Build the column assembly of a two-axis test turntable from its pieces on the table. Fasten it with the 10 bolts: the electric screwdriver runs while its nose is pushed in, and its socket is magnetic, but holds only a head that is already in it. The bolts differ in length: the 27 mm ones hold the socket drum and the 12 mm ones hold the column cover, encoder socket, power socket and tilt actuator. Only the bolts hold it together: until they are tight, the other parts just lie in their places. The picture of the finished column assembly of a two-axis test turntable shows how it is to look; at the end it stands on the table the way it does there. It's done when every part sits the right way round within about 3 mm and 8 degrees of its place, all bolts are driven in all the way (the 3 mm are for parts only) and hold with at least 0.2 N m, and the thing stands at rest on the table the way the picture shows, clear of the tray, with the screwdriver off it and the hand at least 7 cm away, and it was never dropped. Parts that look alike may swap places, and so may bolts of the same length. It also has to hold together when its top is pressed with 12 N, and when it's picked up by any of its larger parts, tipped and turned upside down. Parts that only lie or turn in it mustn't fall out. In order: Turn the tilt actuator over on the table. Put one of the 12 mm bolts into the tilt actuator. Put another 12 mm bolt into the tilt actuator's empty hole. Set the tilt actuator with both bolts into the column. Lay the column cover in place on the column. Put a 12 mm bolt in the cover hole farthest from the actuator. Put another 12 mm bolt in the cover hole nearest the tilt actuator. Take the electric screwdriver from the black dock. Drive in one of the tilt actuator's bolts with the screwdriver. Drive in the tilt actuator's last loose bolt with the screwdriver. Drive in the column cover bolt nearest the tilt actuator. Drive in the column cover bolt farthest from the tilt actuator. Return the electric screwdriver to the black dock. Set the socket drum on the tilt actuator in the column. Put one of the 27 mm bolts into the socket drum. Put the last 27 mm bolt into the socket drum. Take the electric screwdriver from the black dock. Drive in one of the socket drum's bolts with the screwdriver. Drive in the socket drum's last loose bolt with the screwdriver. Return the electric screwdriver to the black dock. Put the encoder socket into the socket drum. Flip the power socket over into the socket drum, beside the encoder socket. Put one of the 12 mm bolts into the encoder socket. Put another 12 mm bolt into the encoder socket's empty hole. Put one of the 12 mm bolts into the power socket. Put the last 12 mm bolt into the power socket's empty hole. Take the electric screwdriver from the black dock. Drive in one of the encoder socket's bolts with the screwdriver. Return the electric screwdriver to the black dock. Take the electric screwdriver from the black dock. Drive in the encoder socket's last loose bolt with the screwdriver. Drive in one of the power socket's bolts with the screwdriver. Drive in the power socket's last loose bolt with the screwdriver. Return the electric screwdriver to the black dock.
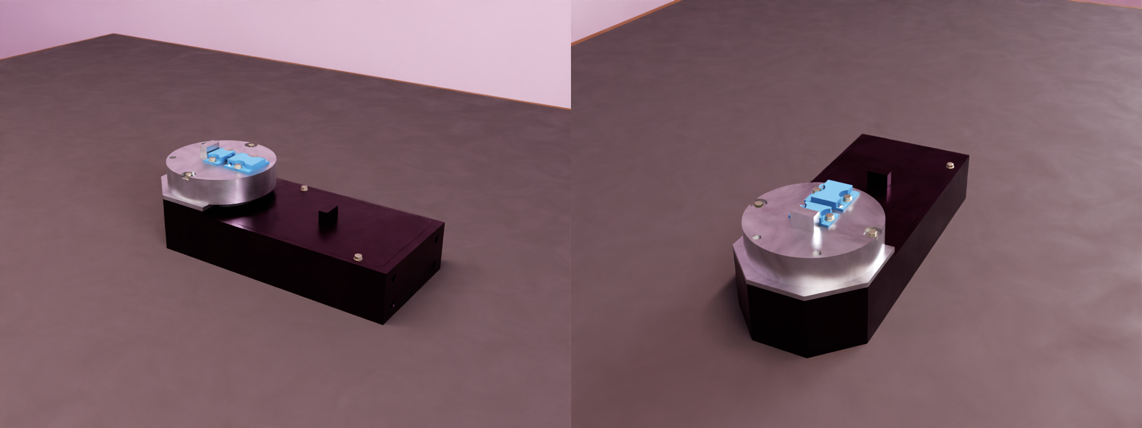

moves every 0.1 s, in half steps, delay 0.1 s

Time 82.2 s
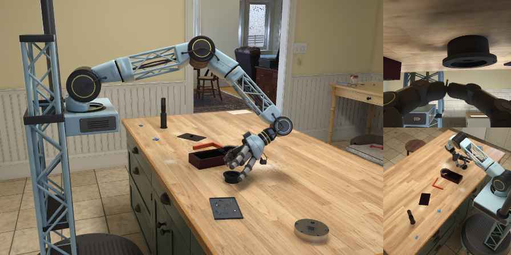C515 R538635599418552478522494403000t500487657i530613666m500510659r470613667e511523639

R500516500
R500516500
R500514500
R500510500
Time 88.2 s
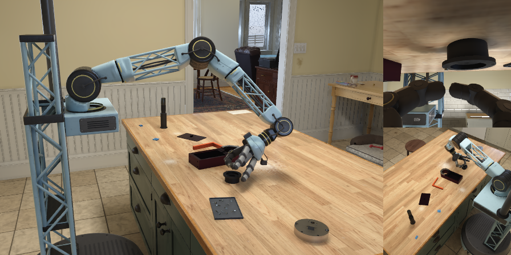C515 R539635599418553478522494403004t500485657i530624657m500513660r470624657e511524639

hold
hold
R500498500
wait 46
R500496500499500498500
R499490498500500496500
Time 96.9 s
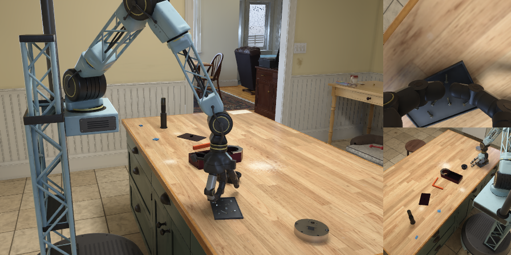C515 R524645540498600495544505590005t500485657i530624657m500513660r470625657e466477553

R500500500
hold
hold
hold
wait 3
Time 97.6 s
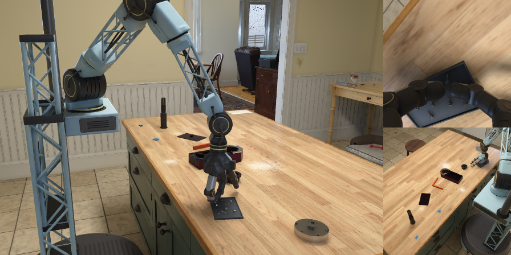C515 R524645540498600495544505589005t500485657i530624657m500513660r470625657e466477552

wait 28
R500502500
R499504503500502500500
R499508503500504500500
R501512502500506500500e507510496
R500514500500506500500
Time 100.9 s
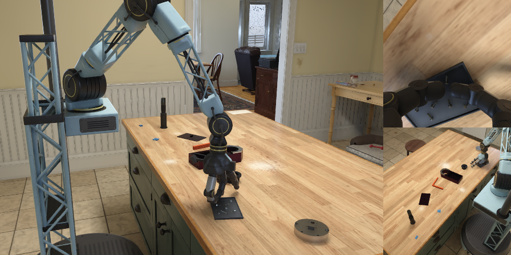C515 R524646541498600495546505589005t500485657i530624657m500513660r470625657e466477552

R499514498500504500500
R500508500
hold
R500500500m500500501
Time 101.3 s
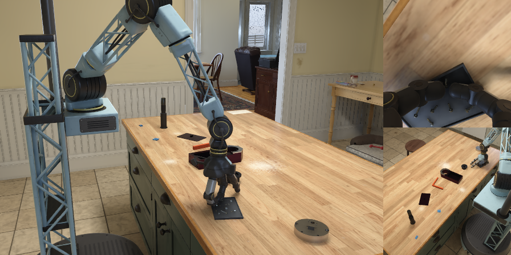C515 R524648540498600495548505587004t500485657i530624657m500513659r470625657e468479552

hold
hold
hold
hold
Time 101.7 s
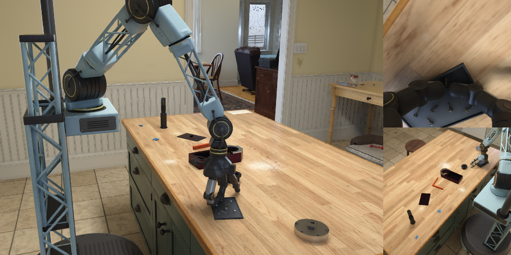C515 R524648540498600495548505587004t500485657i530624657m500512660r470625657e468479552

Rm500501501
hold
hold
R497500499
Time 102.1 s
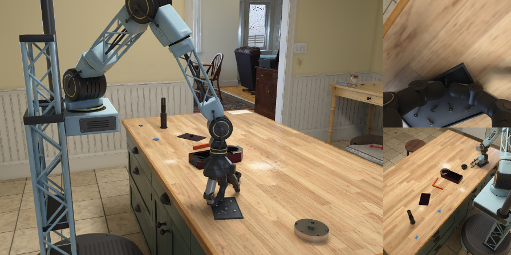C515 R524648540498600495548505587004t500485657i530624657m500512660r470625657e468479552

hold
Rm500501501
hold
Rm500501500
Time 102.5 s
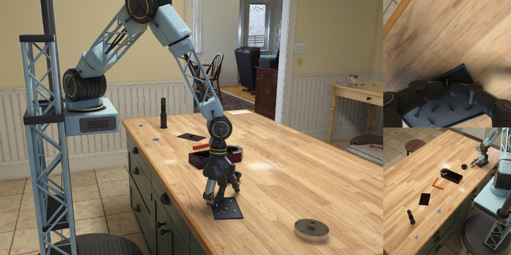C515 R523648540498600495548505587004t500485657i530624657m500513660r470625657e468479552

hold
hold
Rm500501500
hold
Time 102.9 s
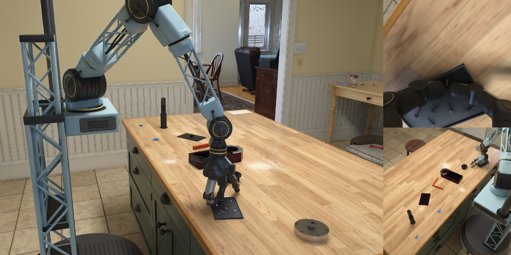C515 R523648540498600495548505587005t500485657i530624657m500513660r470625657e468479552

hold
hold
Rt500503501m500497500
Rt500504501m500495500
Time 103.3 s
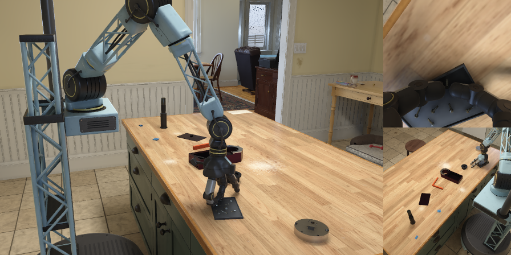C515 R523648540498600495548505587005t500485657i530624657m500513660r470625657e468479552

Rt500504500
Rt500505500m500495500
Rt500500499i500498502m500498498r500498502
Rt500500499i500494505r500496504
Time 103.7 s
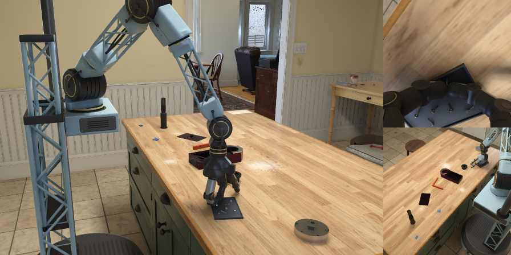C515 R523648540498600495548505587000t500488659i530624657m500510661r470625657e468479552

Ri500493506r500494505
Rr500493506
Rt500501499i500494505m500498499r500493505
R499498498r500493505
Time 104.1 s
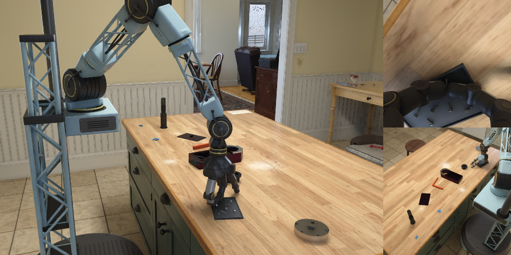C515 R524648541498600496548505588000t500487658i530621661m500510660r470620661e467479551

R499494498
R497492499r500495504
R498490501
R500490500i500498501
